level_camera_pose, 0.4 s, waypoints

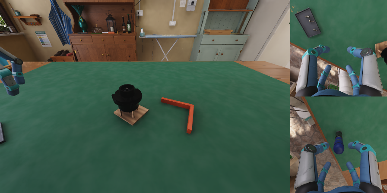R 449 24 141, 0 100 -1, 91 0 42, 65, tips 0 -39 123, 39 0 123, 0 39 123, -39 0 123. L -309 110 187, -1 100 0, 20 0 98, 61, tips 0 37 123, 37 0 123, 0 -37 123, -37 0 123. Base. Head -3 35. Camera 285, 0 57 82, 100 0 0
R612506285500600499591500542065t500500500i500500500m500500500r500500500 L423527297499600500520500598061t500500500i500500500m500500500r500500500 B500500500 E500500

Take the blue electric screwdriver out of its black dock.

R612518286500600499591500542065 L423527297499600500520500598062t500501500
